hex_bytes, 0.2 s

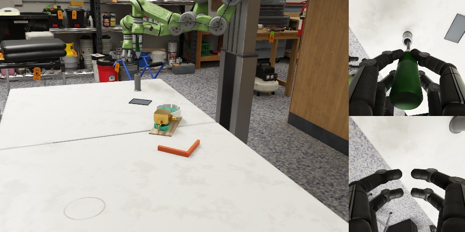R -288 451 2103, 1 100 0, -16 0 -99, 12, tips 18 -14 131, 18 14 131, -18 14 131, -18 -14 131. L -210 333 1941, -2 100 1, 2 1 -100, 9, tips 21 12 144, 18 -12 146, -18 -3 144, -18 7 146. Base. Camera 1355, 1 37 93, 100 -3 0

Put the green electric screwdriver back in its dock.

801806800800800800E6F8008008008008008008008008008008008007FF807801800800800FFF8008008008008008008008008008008008007FE7FC7FF
